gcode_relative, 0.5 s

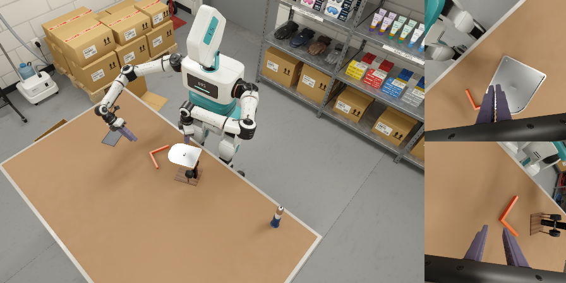R 475 -299 114, -17 55 -82, -4 83 56, 36. L 393 62 266, 2 -7 -100, 66 75 -5, 5. Base. Camera 1201 757 1615, -51 -34 -79, -55 84 0

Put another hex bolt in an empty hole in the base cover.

T1 G91 G1 X-0.4 Y-40.9 Z-10.4 A-4.3 B-16.5 C32.9 S35.6
T2 G91 G1 X-22.9 Y63.5 Z-20.5 A3.2 B0.7 C10.4 S0.0
